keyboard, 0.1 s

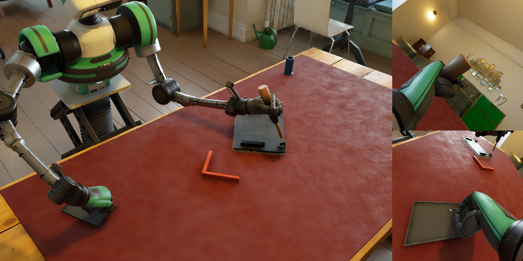R -313 946 904, -14 97 18, 81 1 59, 0, tips 17 39 106, 19 52 108, 7 43 70, -10 41 62, -22 40 56. L 268 741 1175, 19 -18 -96, -89 37 -25, 0, tips 14 -49 121, 23 -43 123, 5 -46 123, -9 -33 64, -21 -36 65. Base. Camera 1720, 0 58 82, 100 0 0

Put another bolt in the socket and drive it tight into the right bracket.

R> e4
